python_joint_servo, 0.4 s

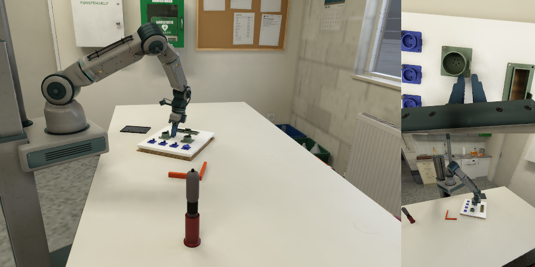R joints 34 58 39 101 -37 44 -106, 549 -16 46, -13 16 -98, 79 62 0, 12. Torso joints 547. Base. Camera -253 -1186 569, 60 72 -34, 77 -64 2
arm.servo_j([0.585, 1.016, 0.677, 1.757, -0.638, 0.763, -1.850])
arm.gripper.move(0.012)
torso.move(0.547)
base.move(0.000, 0.000, 0.000)

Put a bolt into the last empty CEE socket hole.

arm.servo_j([0.590, 0.995, 0.691, 1.762, -0.628, 0.775, -1.850])
